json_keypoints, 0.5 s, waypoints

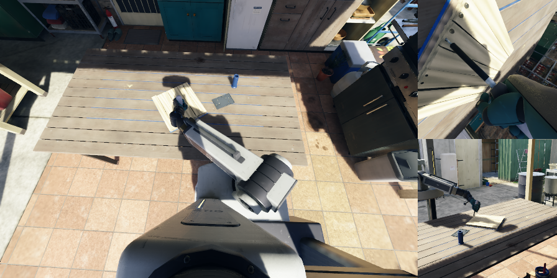R 559 334 125, 78 -54 -33, 42 83 -38, 0, tips 35 65 102, 18 32 74, 5 29 74, -9 26 68, -20 27 70. Base. Camera 9 174 884, 36 1 -93, 3 -100 0
{"arm": {"points": [465.8, 398.3, 164.7, 554.7, 325.3, 129.2, 563.0, 341.8, 121.6], "thumb": [35.3, 65.2, 101.7], "index": [18.5, 31.9, 74.5], "middle": [5.3, 29.0, 74.2], "ring": [-8.5, 26.0, 68.4], "little": [-19.7, 27.2, 69.8]}, "base": [0.0, 0.0, 0.000]}

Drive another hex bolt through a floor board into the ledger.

{"arm": {"points": [453.7, 396.7, 161.3, 545.3, 323.2, 134.9, 554.5, 339.7, 128.3], "thumb": [33.4, 67.5, 101.5], "index": [18.8, 31.6, 73.2], "middle": [5.3, 28.9, 74.6], "ring": [-8.7, 28.9, 52.5], "little": [-17.7, 26.2, 50.8]}, "base": [0.0, -0.1, 0.000]}
